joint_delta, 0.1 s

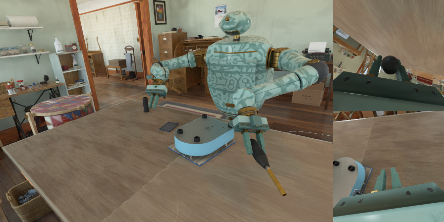R joints 81 62 -73 115 70 -67 -118, 602 -257 181, 68 19 -71, 27 -96 0, 15. L joints 100 36 -104 84 66 -90 -41, 699 304 149, 62 43 -65, -69 69 -21, 36. Torso joints 252. Base. Camera 1301 439 535, -71 -61 -37, -63 78 -8

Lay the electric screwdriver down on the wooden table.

R500500500500499500500500 L472534466513388559455491
